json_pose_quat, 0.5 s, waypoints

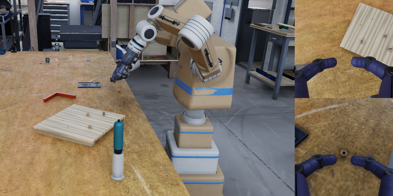R 445 -542 780, 49 -58 -65, -77 -64 0, 23, tips 0 -20 130, 0 19 131. L 428 321 1057, 53 0 -85, 0 -100 0, 23, tips 0 20 130, 0 -19 131. Base. Camera 379 1532 1440, -7 -93 -35, -100 6 5
{"right": {"position": [0.445, -0.542, 0.780], "rotation": [0.179, 0.823, -0.382, 0.380], "gripper": 0.023, "thumb": [0.000, -0.020, 0.130], "index": [0.000, 0.019, 0.131]}, "left": {"position": [0.428, 0.321, 1.057], "rotation": [0.001, 0.961, 0.001, 0.276], "gripper": 0.023, "thumb": [0.000, 0.020, 0.130], "index": [0.000, -0.019, 0.131]}, "base": [0.000, 0.000, 0.000]}

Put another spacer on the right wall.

{"right": {"position": [0.457, -0.557, 0.764], "rotation": [0.179, 0.822, -0.382, 0.382], "gripper": 0.016, "thumb": [0.000, -0.017, 0.129], "index": [0.000, 0.016, 0.130]}, "left": {"position": [0.427, 0.321, 1.058], "rotation": [0.000, 0.960, -0.002, 0.278], "thumb": [0.000, 0.019, 0.130]}, "base": [0.000, 0.000, -0.001]}
